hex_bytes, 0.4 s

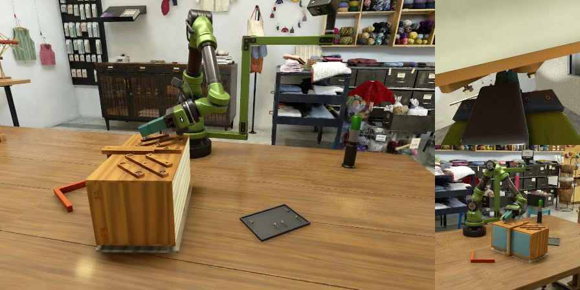R -199 200 697, -92 35 -17, 17 -4 -98, 6. Camera 400, 0 33 95, 100 -1 0

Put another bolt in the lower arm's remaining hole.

79B8107C680F80F803C69
